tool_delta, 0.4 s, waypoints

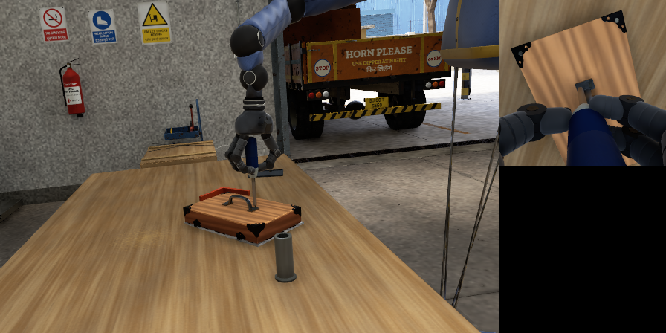R -10 295 1202, -7 100 -1, -91 -7 -41, 16, tips 0 -20 157, 15 15 159, -15 22 159. Base. Camera 1222, -2 23 97, 100 8 0

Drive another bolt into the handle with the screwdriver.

R498501500500500500485t500512493i500497499m500482490 B500500500
